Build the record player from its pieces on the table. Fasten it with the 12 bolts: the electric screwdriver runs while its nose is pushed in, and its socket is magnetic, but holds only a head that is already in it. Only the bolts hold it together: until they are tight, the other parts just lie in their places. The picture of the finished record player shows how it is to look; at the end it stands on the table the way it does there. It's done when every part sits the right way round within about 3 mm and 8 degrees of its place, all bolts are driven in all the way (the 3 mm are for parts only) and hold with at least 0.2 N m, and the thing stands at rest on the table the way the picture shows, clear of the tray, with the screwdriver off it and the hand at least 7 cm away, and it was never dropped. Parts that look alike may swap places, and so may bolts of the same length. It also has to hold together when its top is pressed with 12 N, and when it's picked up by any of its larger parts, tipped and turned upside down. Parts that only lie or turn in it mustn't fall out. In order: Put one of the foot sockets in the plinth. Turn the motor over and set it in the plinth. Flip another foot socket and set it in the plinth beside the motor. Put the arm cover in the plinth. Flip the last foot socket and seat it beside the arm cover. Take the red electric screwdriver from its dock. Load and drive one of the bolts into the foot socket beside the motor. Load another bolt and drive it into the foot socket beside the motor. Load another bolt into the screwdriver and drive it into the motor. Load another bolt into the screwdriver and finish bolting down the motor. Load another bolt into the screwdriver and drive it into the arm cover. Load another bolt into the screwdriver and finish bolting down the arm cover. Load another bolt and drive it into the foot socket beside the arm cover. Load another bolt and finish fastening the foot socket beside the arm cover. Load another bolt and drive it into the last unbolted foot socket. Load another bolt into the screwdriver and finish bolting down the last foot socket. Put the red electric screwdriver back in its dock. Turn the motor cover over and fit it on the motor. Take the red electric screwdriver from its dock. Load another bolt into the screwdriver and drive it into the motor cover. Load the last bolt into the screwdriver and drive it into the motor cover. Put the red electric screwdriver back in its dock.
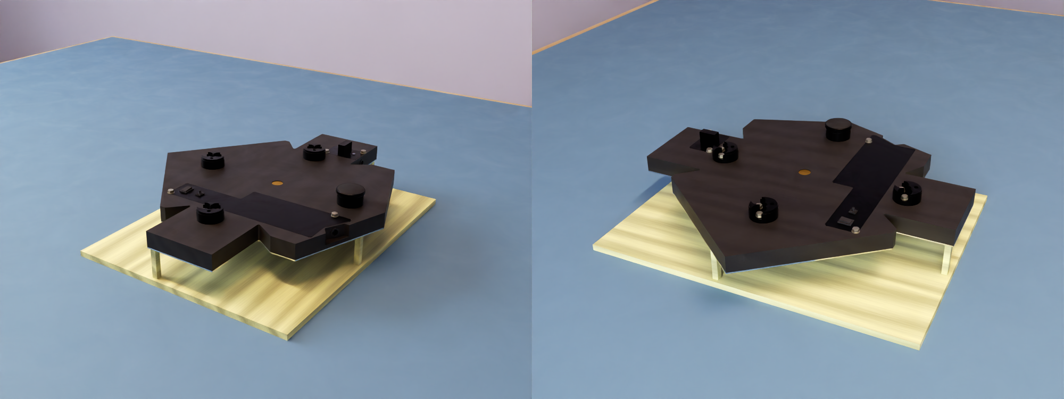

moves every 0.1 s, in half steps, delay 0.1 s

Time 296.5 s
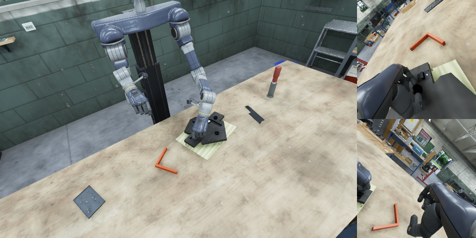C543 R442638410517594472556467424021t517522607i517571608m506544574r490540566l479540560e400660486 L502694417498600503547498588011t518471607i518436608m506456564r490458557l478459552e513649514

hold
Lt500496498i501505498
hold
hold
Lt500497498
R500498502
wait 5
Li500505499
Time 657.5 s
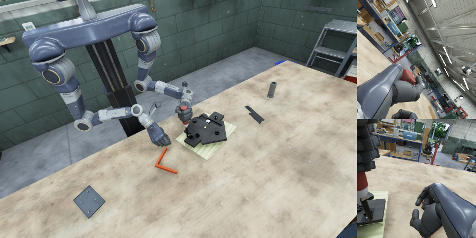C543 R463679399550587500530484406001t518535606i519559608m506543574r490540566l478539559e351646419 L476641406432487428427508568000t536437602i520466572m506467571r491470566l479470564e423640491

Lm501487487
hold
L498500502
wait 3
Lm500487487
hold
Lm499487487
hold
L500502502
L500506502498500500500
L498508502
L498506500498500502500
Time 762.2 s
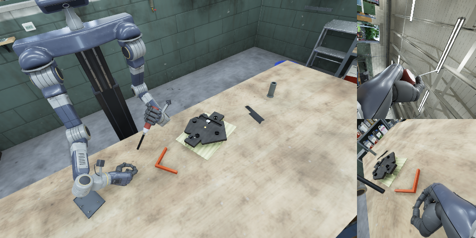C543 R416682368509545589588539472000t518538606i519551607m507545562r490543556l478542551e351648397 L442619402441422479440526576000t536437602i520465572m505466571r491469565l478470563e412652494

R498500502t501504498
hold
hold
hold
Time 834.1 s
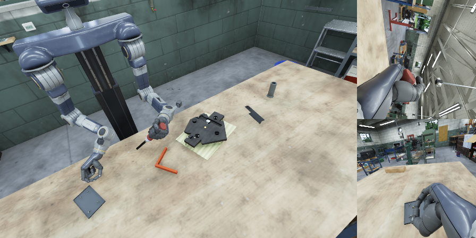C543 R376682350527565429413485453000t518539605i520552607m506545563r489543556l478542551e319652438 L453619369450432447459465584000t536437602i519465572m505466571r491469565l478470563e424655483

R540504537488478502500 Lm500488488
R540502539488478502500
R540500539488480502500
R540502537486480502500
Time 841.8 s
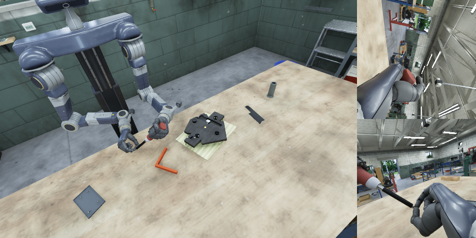C543 R424667379566549443459460418000t518539606i519552607m506545563r489543556l478542551e323654429 L453619370450431447459464584000t536437602i520465572m505466571r491469565l478470563e424655484

hold
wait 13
R500496502
R502494502
hold
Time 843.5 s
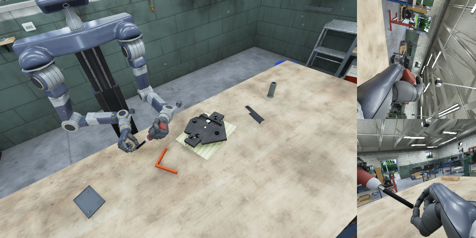C543 R424667379566549443459460418000t518539606i519552607m506545563r489543556l478542551e324654429 L453619370451431447459464584000t536437602i520465572m505466571r491469565l478470563e424655484

hold
hold
hold
Lr498487488
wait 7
R496500501
R494504503
R492504501
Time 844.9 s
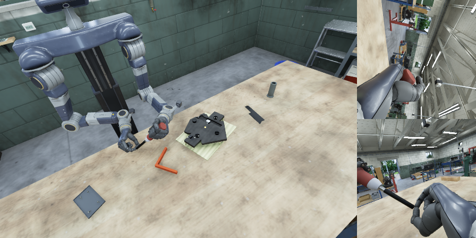C543 R424667379566549443459460418000t518539606i519552607m506545563r489543556l478542551e323654429 L453619370450431447459464584000t536437602i520465572m505466571r491469565l478470563e424655484

R492504501
R494504501
hold
hold
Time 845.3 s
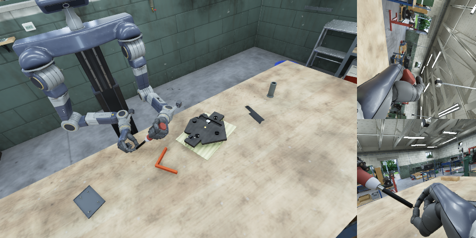C543 R423668379566549443459460418000t518539606i519552607m506545563r489543556l478542551e323654429 L453619370451431447459464584000t536437602i520465572m505466571r491469565l478470563e424655484

Ri501497499
Lr499487488
hold
Lm500487489
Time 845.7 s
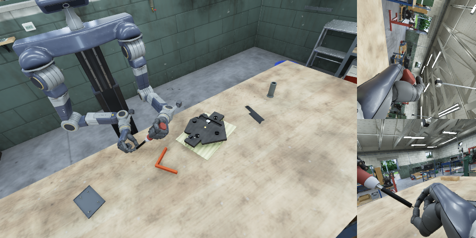C543 R423668379566549443459460418000t518539606i520552607m506545563r489543556l478542551e323654429 L453619370451431447459464584000t536437602i520465572m506466571r491469565l478470563e424655484

hold
hold
hold
Rt500505497
Li501490486
hold
Lm500488488
Ri500498499
hold
Rt501505497
hold
hold
hold
Li502491485
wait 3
Ll499491484
hold
Ri500498500 Li501491485
Lm499488488
Ll500491484
Rt501502499i500499500 L498498500
R498500500t500500499i500501500
R496500501t500498500i500502500 L502496500
R492502503t500497500i500503500 L504494501
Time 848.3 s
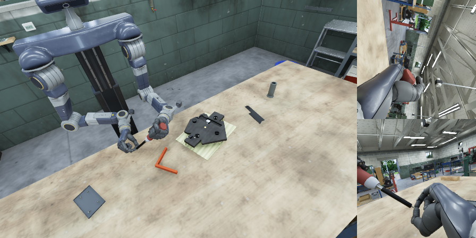C543 R423668378566549443459460418000t517539606i519552607m506545563r489543556l478542551e322654429 L453619369450431447459464584000t536437602i519465572m505466571r491469565l478470563e424655483

R489500506t500496500i500504500 L507492503l501491483
R485500510t500498500i499505500m500499505r500498504l500499504 L508490503
R482496517500498502500m500500506r500499504l500499503 L513490504499498496500m500488488
R481490525501496504500t500500501m500500506r500498507l501498506 L516492512501496492500
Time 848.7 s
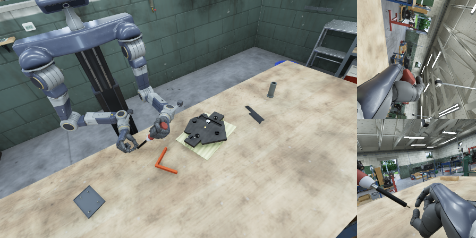C543 R420668380566549443460460418000t517536606i519557607m506544565r490542557l478541552e319653430 L456618370450431447459464584000t536437602i519465572m505466571r491469565l478470562e425655482

R496488529501492506500m500499506l500500503 L528498524504492485500r498487489
R520490529500488512500r500500504l500500503 L542504538505486477500i502491485l500491484
R552494527501482518500m500499504r500500502l500500502 L554510553506482469500
R581498527501478522500r500500502 L562514562506478461500
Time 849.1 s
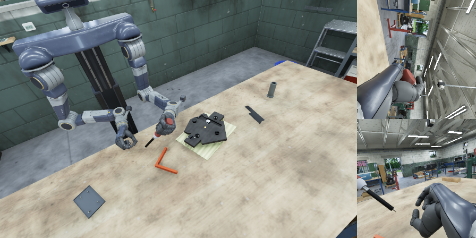C543 R422666386566555449469458415000t517536607i518558607m506543572r490541563l478540557e321653429 L463619376446440441447469579000t536437602i520465572m505466570r491469565l478470562e423655483

R597504526502474524500 L566516567508474456500
R601506524502474524500l501500501 L567516571507474454500
R600506520502474524500r500499501 L563518574507476454500
R603506515502472524500 L560518576507476454500
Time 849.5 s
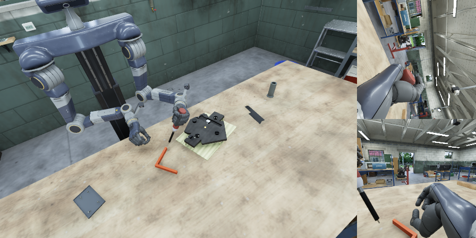C543 R444668391564567462493455411000t517536607i518558607m506543574r490541565l478540558e338655422 L478624390442463427426486566000t536437602i520465572m505466570r491469565l478470562e421655483

R603506515502472526500l500499501 L552518567506478461500
R598506518502474526500 L540522553505482467500
R589504517504476524500 L527526534502486475500
R579502515503478520500 L513528520502492486500
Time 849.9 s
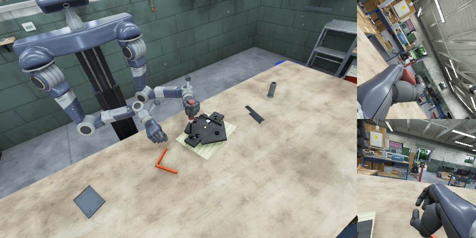C543 R467670395556579474520457412000t517536607i518558607m506543574r490540566l478539559e358652416 L490630403447482417415506553000t536437602i520465572m505466570r491469565l478470562e421655481

R561502513502482514500 L503524510501496492500
R538502511501488510500 L499514504
R519500507501494506500 L496506501
R504500501 L496502501502500500500
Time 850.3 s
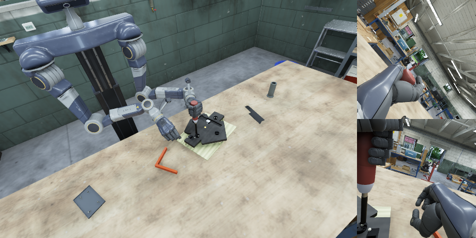C543 R479671398550585481534461415000t517536607i518558607m506543574r490540566l478539560e367648415 L491635405449485416414510550000t536437602i520465572m505466570r491469565l478470562e420655481

hold
Li501491485
hold
Lm500487489l501490484
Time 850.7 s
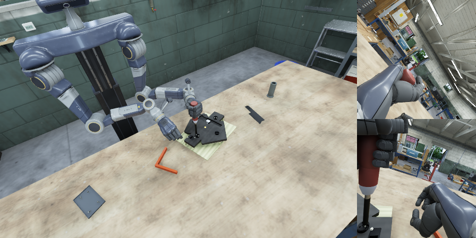C543 R479671398549585481535461415000t517536607i518558607m506543574r490540566l478539560e367648414 L491636405449485416414509550000t536437602i519465572m505466571r491469565l479470562e420655481

hold
Lr499487488
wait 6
Lm500488488
Ll500491485
hold
Lr499487489
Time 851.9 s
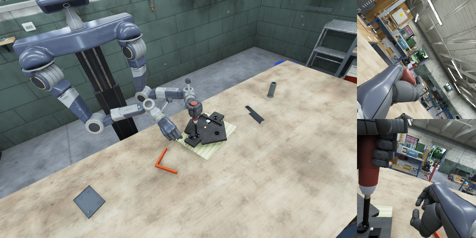C543 R479671398549585481535461415000t517536607i518558607m506543574r490540566l478539560e367648414 L491636405449485416414509550000t536437602i519465572m506466570r491469565l479470563e420655481

hold
Li502491485
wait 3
Ll500491485
hold
hold
Lr498487489
hold
hold
L496498501
L496502501
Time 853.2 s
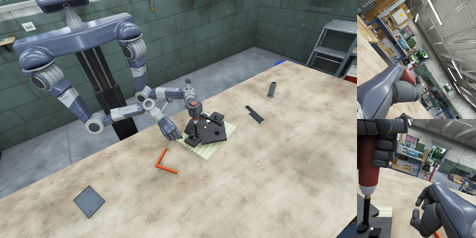C543 R479671398549585481535461415000t517536607i518558607m506543574r490540566l478539560e367648414 L491636405449485416414509550000t536437602i520465572m506466570r491469565l478470563e420655481

L496504501
L498502500
L498502498r498487488
hold
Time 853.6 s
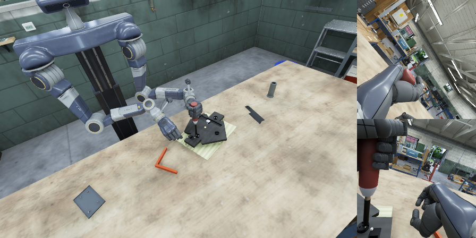C543 R479671398549585481535461415000t517536607i518558607m506543574r490540566l478539560e367648414 L491637405449485416414509551000t536437602i520465572m506466570r491469565l478470563e421655481

hold
L496498501
Li501491484
Lr499487488
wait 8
L498500500r499487489
L498502500
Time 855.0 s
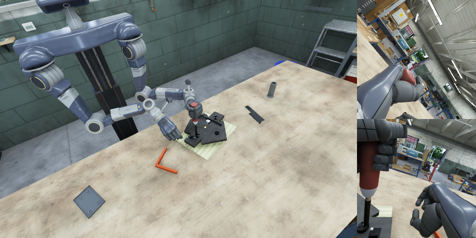C543 R479671398549585481535461415000t517536607i518558607m506543574r490540566l478539560e367648414 L491637405449485416414509550000t536437602i519465571m506466570r491469565l478470563e421655481

L496502503
L496502503
Lm499487489
Li502491485
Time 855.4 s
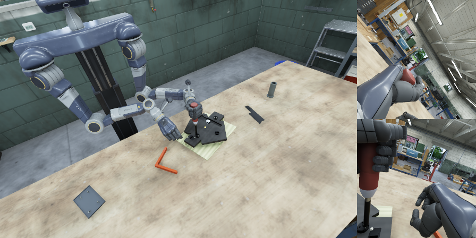C543 R479671398549585481535461415000t517536607i518558607m506543574r490540566l478539560e367648414 L491638405448485416414510551000t536437602i519465571m506466570r491469565l478470563e421655481

hold
hold
hold
Li501491485
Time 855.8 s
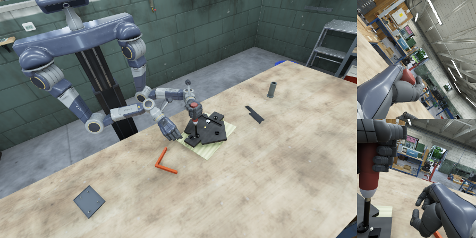C543 R479671398549585481535461415000t517536607i518558607m506543574r490540566l478539560e367648414 L491638405448485416414510551000t536437602i520465572m505466571r491469565l478470563e421655481

Lr498487488
hold
hold
Lm500487488
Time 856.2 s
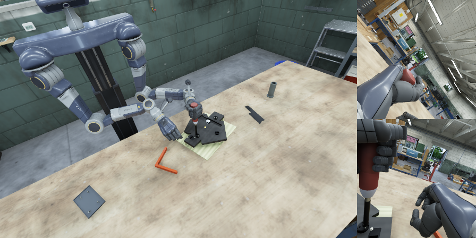C543 R479671398549585481535461415000t517536607i518558607m506543574r490540566l478539560e367648414 L491638405448485416414510551000t536437602i519465572m505466571r491469565l478470563e421655481

hold
hold
L496500503
L496496503
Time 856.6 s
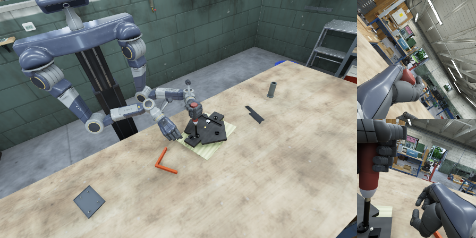C543 R479671398549585481535461415000t517536607i518558607m506543574r490540566l478539560e367648414 L491638405448485416414510551000t536437602i519465572m505466571r491469565l478470563e420655481

L496494501
L496490501
L496488501500502498500
hold
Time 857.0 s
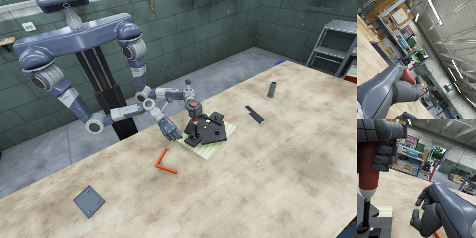C543 R479671398549585481535461415000t517536607i518558607m506543574r490540566l478539560e367648414 L491637405448485416414509551000t536437602i519465572m505466571r491469565l478470563e421655481

L498496500
hold
hold
Li502491485
hold
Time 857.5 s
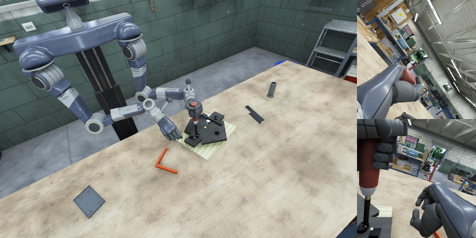C543 R479671398549585481535461415000t517536607i518558607m506543574r490540566l478539560e367648414 L491636405448485416415510551000t536437602i520465572m505466571r491469565l478470563e421655481

Ll500491484
hold
hold
hold
Lm500487488
Lr499487489
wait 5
Li501491485
hold
hold
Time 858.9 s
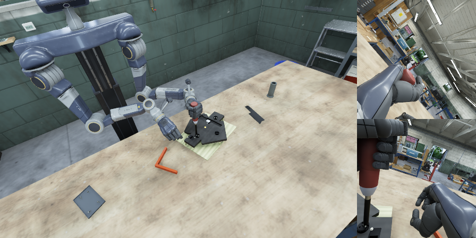C543 R479671398549585481535461415000t517536607i518558607m506543574r490540566l478539560e367648414 L491636405448485416415510551000t536437602i519465572m506466570r491469565l478470563e421655481

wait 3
L496498501
hold
L496500501
L494500501
L494500501
L494500501
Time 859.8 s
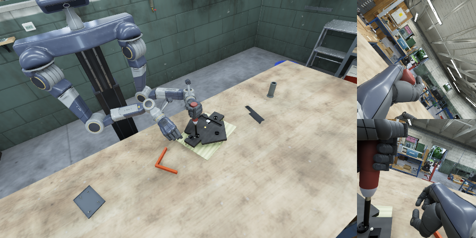C543 R479671398549585481535461415000t517536607i518558607m506543574r490540566l478539560e367648414 L491637405448485416415510551000t536437602i519465572m506466570r491469565l478470563e420655481

hold
hold
hold
hold
hold
Li502491485
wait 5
L496500501
Lr498487488
L496500503
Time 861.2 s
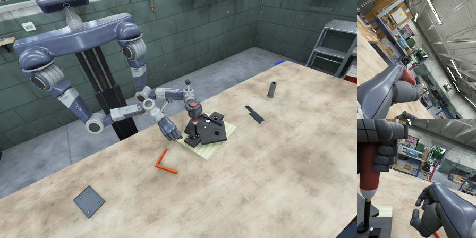C543 R479671398549585481535461415000t517536607i518558607m506543574r490540566l478539560e367648414 L491638405448485416415510551000t536437602i520465572m506466570r491469565l478470563e420655482

L498500502
hold
Ll501491484
L496498501
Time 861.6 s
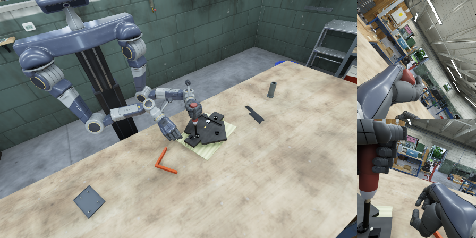C543 R479671398549585481535461415000t517536607i518558607m506543574r490540566l478539560e367648414 L491638405448485416415510551000t536437602i520465572m506466570r491469565l479470563e420655482

hold
hold
Li501491485
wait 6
L498500500
L498502498r499487489l500491484
L496502499
L496502499
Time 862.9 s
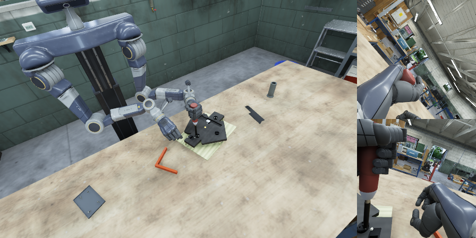C543 R479671398549585481535461415000t517536607i518558607m506543574r490540566l478539560e367648414 L491639405448485416415510551000t536437602i519465572m506466570r491469565l479470563e420655482

L496502501500500500500
L498502500
hold
L500502500
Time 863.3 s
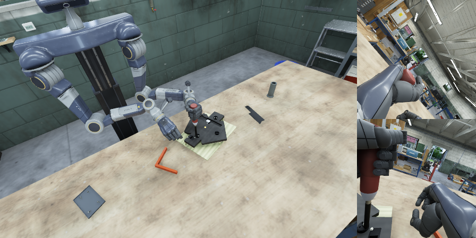C543 R479671398549585481535461415000t517536607i518558607m506543574r490540566l478539560e367648414 L491639405448485416415510551000t536437602i519465572m506466570r491469565l478470563e420655481

L500502502
L499502504
hold
L497502505
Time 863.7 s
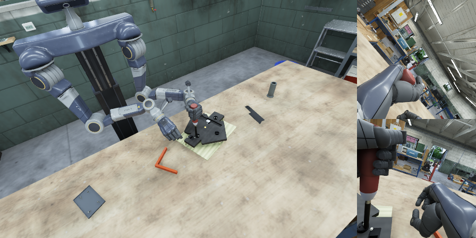C543 R479671398549585481535461415000t517536607i518558607m506543574r490540566l478539560e367648414 L491639405448485416415510551000t536437602i519465572m506466570r491469565l478470563e420655481

L494502503
hold
L498500498
Ll500491485
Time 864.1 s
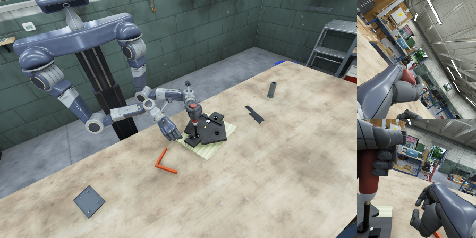C543 R479671398549585481535461415000t517536607i518558607m506543574r490540566l478539560e367648414 L490639405448485416415510551000t536437602i519465572m506466570r491469565l478470563e420655482

hold
L498500502
hold
hold
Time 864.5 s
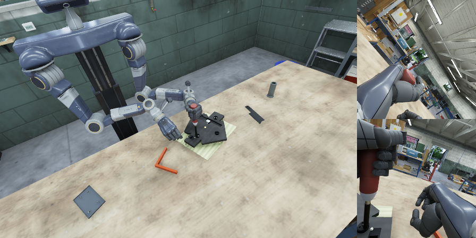C543 R479671398549585481535461415000t517536607i518558607m506543574r490540566l478539560e367648414 L491639405448485416415510551000t536437602i519465572m506466570r491469565l478470563e420655481

hold
hold
hold
hold
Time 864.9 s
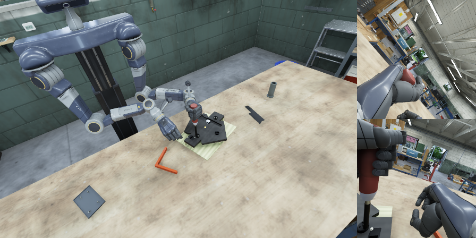C543 R479671398549585481535461415000t517536607i518558607m506543574r490540566l478539560e367648414 L491639405448485416415510551000t536437602i519465572m506466570r491469565l478470563e420655481

Li502491486
hold
hold
hold
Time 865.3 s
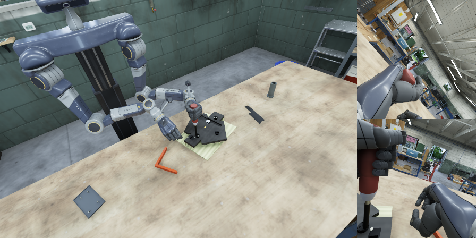C543 R479671398549585481535461415000t517536607i518558607m506543574r490540566l478539560e367648414 L491639405448485416415510551000t536437602i520465572m506466570r491469565l478470563e420655481

hold
L498502500
L498504500498500502500
L498506500
